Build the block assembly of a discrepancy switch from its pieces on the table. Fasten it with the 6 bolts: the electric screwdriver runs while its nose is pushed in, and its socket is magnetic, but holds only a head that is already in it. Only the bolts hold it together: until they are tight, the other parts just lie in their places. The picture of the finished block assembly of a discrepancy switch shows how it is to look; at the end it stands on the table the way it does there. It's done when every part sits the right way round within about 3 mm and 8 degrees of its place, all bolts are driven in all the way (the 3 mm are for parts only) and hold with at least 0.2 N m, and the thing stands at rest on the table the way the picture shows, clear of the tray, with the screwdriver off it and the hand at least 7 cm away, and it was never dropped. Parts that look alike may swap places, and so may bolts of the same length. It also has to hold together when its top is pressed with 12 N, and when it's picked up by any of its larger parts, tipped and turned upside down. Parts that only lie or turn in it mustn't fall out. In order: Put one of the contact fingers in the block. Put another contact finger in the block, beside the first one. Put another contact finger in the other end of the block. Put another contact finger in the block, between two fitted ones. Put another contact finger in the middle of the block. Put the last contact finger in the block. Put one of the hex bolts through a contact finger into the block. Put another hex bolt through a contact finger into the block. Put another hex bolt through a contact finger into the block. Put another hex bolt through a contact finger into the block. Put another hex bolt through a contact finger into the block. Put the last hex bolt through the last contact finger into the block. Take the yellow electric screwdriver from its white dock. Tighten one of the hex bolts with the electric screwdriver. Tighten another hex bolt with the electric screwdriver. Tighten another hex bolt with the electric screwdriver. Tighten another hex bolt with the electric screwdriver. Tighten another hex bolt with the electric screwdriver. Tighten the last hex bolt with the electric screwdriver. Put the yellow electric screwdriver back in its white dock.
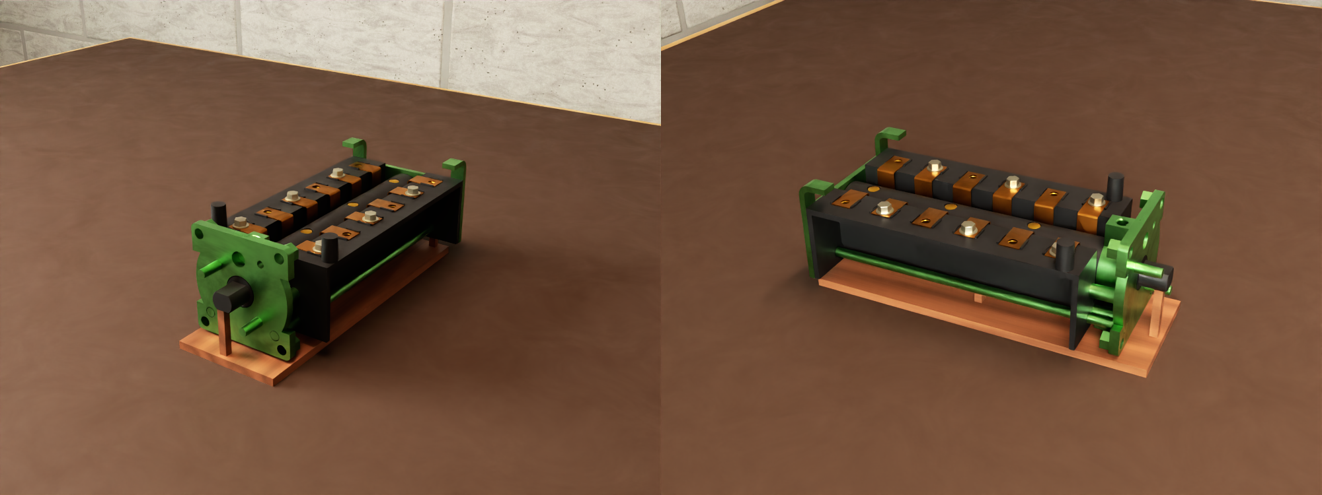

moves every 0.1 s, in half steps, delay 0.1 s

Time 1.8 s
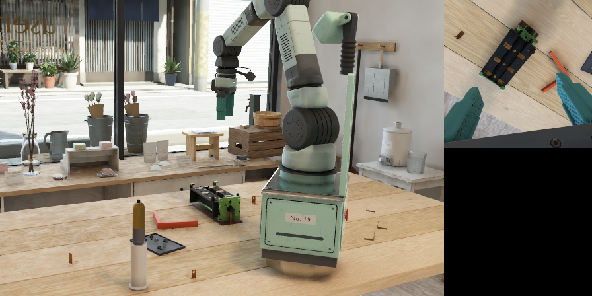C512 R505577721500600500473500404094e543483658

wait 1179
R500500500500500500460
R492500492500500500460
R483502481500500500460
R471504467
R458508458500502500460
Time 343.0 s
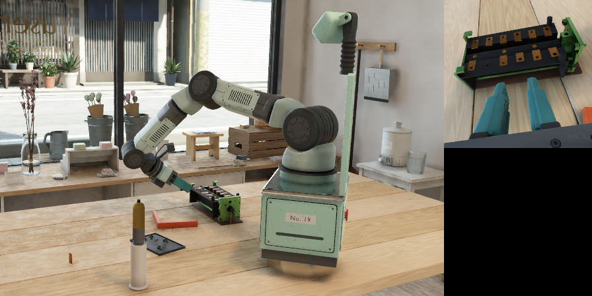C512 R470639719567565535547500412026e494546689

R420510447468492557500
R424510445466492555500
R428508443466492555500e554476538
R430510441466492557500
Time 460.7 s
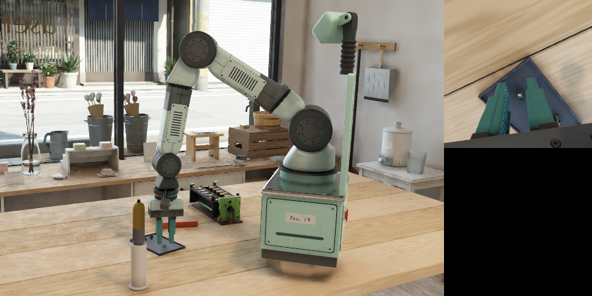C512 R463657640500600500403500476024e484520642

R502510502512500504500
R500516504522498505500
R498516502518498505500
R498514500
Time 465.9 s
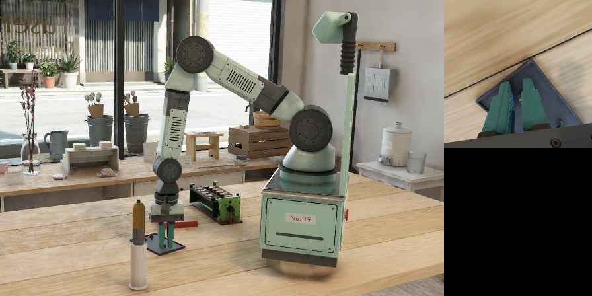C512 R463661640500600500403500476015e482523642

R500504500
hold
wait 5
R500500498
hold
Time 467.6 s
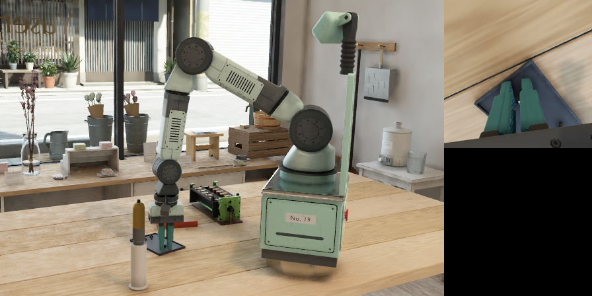C512 R463662640500600500403500476012e482524642

hold
R500500500500500500497
hold
hold
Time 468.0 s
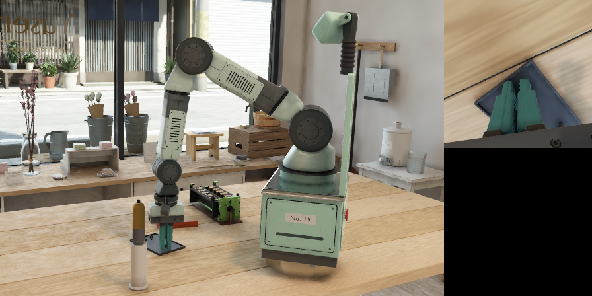C512 R463662640500600500403500476008e482524642

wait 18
R500494500
R500480502
R500464512
R499454530500504500500e532464541
R498448552500510500500
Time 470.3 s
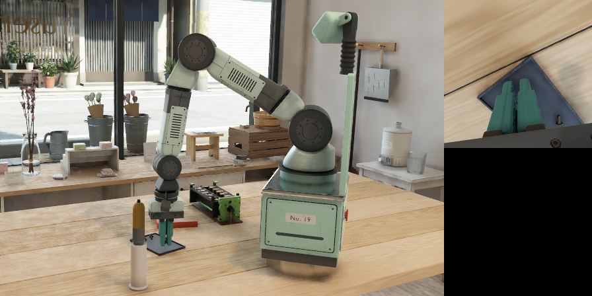C512 R463656642500600500403500476008e486518646

R499444570500520500500
R503442582500530500500
R506450592500540500500
R508464600496544500500
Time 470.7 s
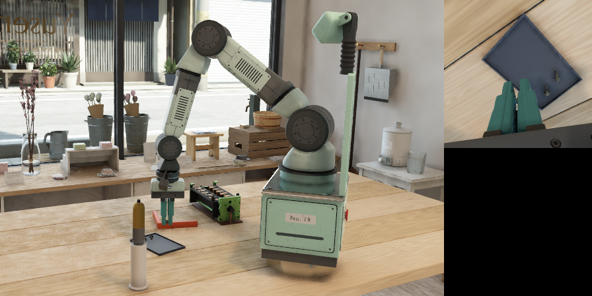C512 R463644657499600500400499494008e497510659

R514476602492544500500
R522486597482544503500
R524490589470540507500
R527492585460538512500e599530628
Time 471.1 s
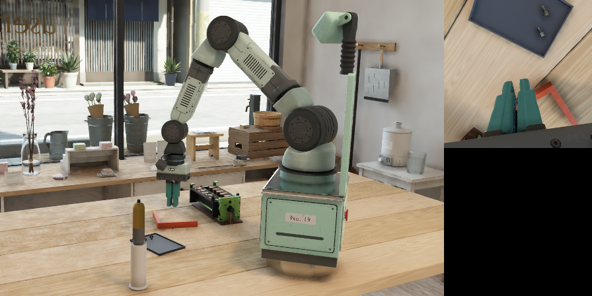C512 R467640679497600491404500527008e511511681

R531492585457538518500
R533492583455538524500e629552615
R539492583455538528500
R543492580457538532500
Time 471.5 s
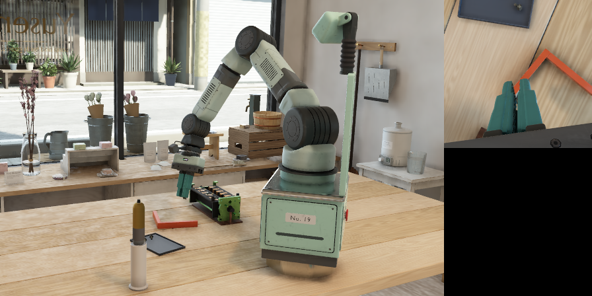C512 R474638697477590463415500553008e537521705

R547492576459538534500
R551492574463536535500
R557492576463538537500
R559494572468536539500e643598516
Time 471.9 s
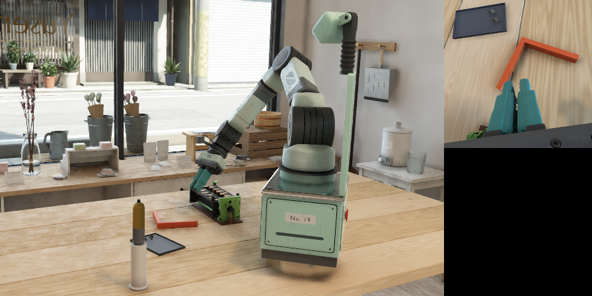C512 R484636713444567451433499574008e569539717

R567496571470534541500
R567494563474528539500
R564494553481520531500
R558498544489514522500
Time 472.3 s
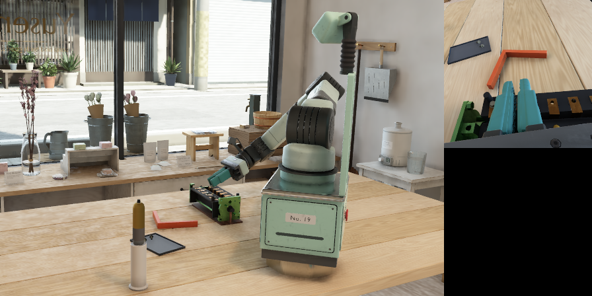C512 R498634728418537456452500588008e592557716

R545506536494508512500
R531514525496502504500
R515520513
R500520502500500500500e502524500
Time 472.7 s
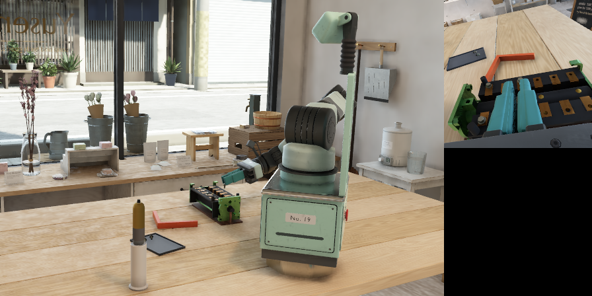C512 R507636735414528458457500590008e596564715

R498512500
hold
R500500500
hold
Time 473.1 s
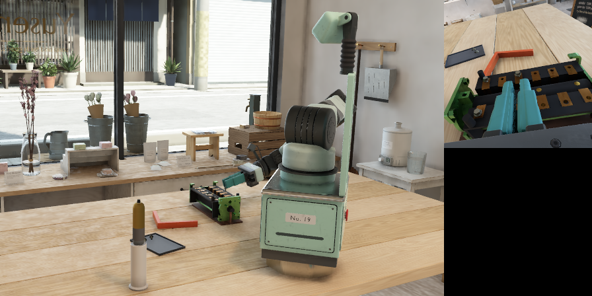C512 R506638735414528458457500590008e597566715

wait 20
R500502498
R498506498
R498506498
R498506498
hold
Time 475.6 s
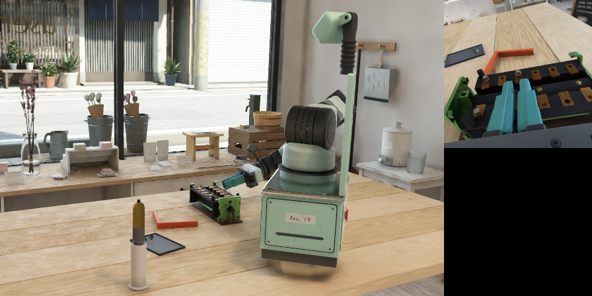C512 R506639735414528458457500590008e596566715

R500504500
R502506500
R502506498
R500506500
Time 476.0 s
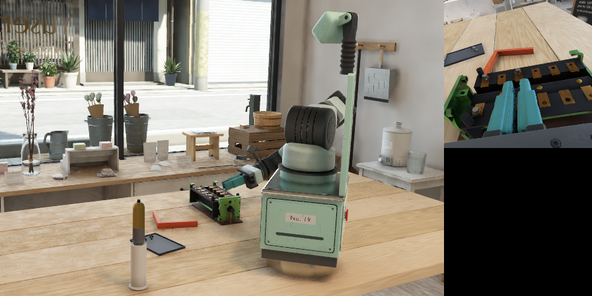C512 R506640734414528458457500590008e596567715

R500506500
R500504500
R500504500
hold
